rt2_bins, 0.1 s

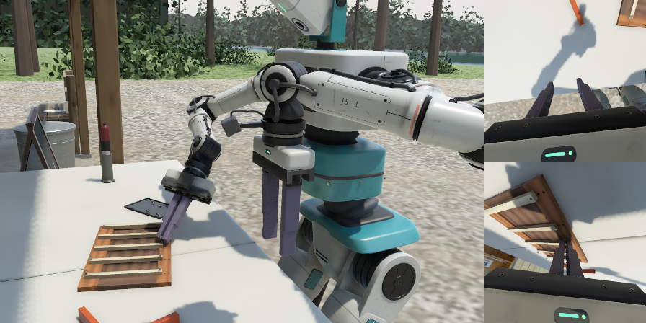R 453 -56 794, 56 45 -70, -73 67 -16, 6. L 340 330 938, 0 0 -100, 0 -100 0, 56. Base. Camera 656 948 1257, -36 -90 -26, -93 37 2

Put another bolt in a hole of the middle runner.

0 128 128 127 128 128 128 255 128 128 128 128 128 128 144 128 128 128
